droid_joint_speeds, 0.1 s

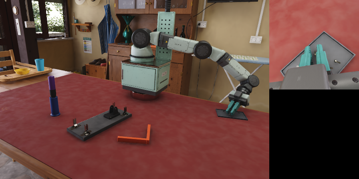R joints -104 92 1 36 -42 89 139, 13 534 786, 74 -27 -61, -34 -94 1, 14. Camera 1125 572 1240, -82 -47 -33, -51 86 2

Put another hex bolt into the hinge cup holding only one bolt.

[0.00, 0.02, 0.00, -0.01, 0.00, -0.01, 0.01, 0.85]
